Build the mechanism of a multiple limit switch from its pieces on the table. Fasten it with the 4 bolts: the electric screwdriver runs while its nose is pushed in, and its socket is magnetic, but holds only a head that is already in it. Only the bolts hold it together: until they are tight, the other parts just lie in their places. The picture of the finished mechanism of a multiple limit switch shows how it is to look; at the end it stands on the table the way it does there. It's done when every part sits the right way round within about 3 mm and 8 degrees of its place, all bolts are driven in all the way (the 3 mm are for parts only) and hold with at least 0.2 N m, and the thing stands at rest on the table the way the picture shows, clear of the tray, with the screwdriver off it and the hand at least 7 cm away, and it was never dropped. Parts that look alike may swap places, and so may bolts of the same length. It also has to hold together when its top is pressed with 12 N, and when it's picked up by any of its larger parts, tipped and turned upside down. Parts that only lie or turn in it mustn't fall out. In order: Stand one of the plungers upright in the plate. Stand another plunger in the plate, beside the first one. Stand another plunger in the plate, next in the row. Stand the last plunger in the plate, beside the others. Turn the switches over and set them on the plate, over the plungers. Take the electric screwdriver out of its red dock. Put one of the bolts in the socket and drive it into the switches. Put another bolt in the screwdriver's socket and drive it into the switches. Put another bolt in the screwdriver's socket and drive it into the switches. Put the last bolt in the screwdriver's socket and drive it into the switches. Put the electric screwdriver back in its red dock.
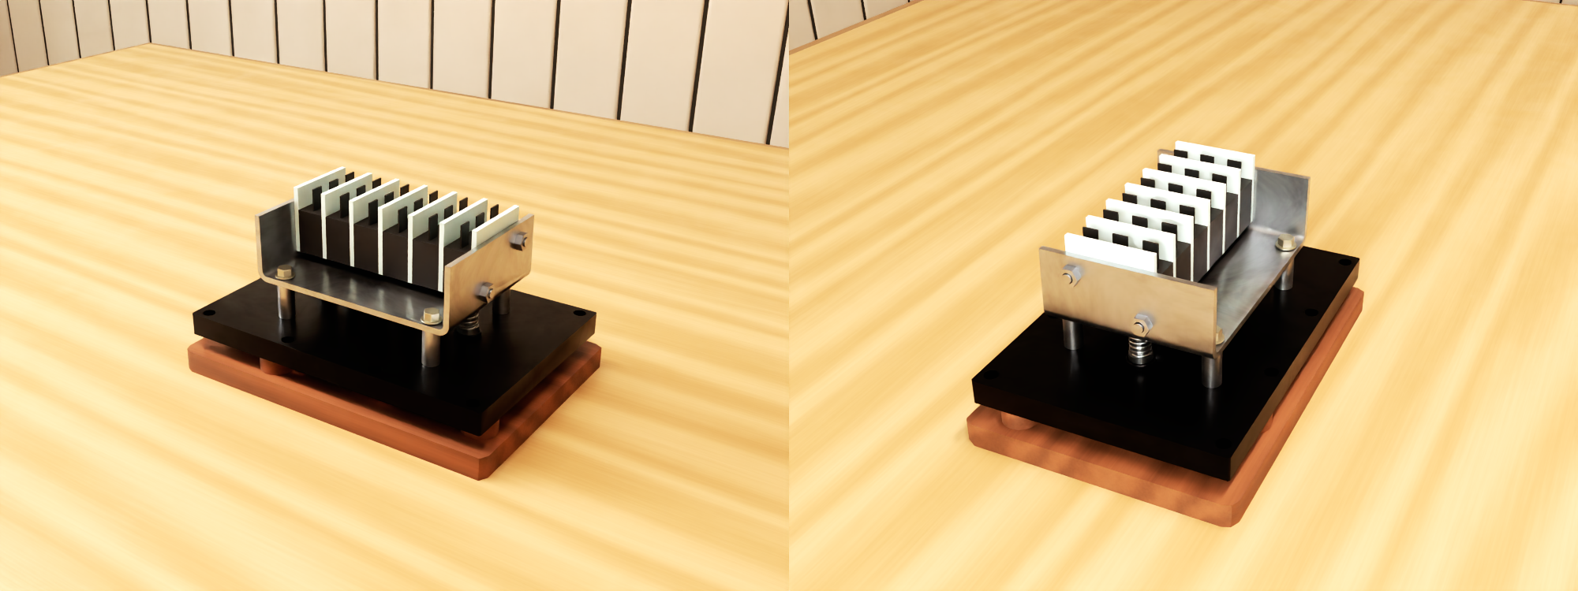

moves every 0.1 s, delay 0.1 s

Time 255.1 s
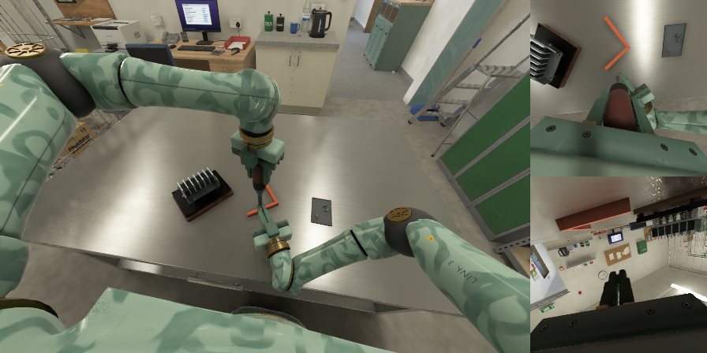C550 R497630325468501595405500468005e569583283 L496593324500600500586500449037e425529317 E510550

L500503500
hold
hold
hold
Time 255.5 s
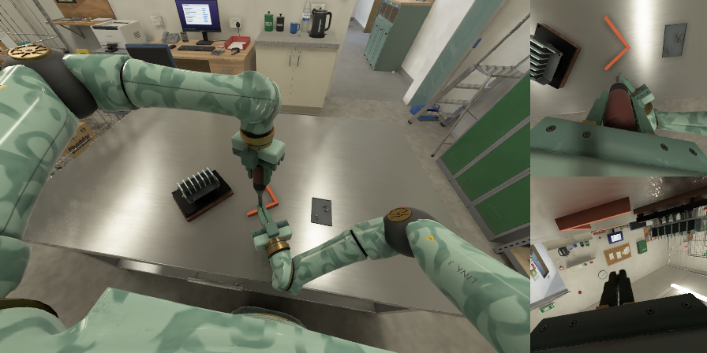C550 R497630325468500595405500468005e569583283 L496594324500600500586500449037e425530317 E510550

L500499499
L499497499
L499497499
hold
hold
